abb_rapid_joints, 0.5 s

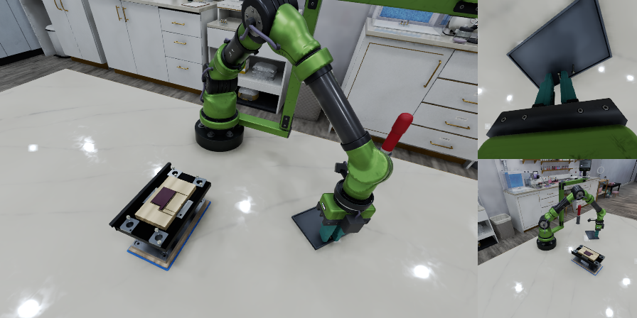R joints -44 44 21 91 -34 56 30, 246 407 19, 0 1 -100, -46 89 0, 17. Camera 607 294 500, -70 -25 -67, -38 92 6
MoveAbsJ [-44.2,43.9,20.9,90.9,-34.1,56.4,30.2], vmax, fine, tool0;
g_MoveTo 16.7;

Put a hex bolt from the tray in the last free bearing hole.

MoveAbsJ [-42.4,44.4,23.0,90.9,-36.5,56.9,19.5], vmax, fine, tool0;
g_MoveTo 16.8;
